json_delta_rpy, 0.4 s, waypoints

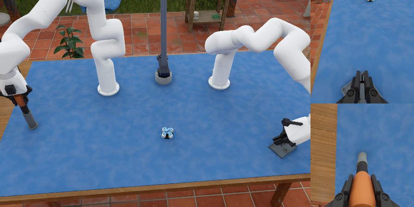R 315 -702 190, 0 0 -100, -17 98 0, 38. L 549 476 64, -8 -67 -74, -99 13 -1, 8. Camera 1238 -154 1045, -70 6 -71, 8 100 0

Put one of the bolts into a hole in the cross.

{"right": {"position": {"x": -0.1, "y": 0.0, "z": -0.1}, "grip": 0.31}, "left": {"position": {"x": -53.8, "y": -59.4, "z": 37.3}, "rotation": {"roll": 8.7, "pitch": -7.5, "yaw": -4.2}, "grip": 0.00}}
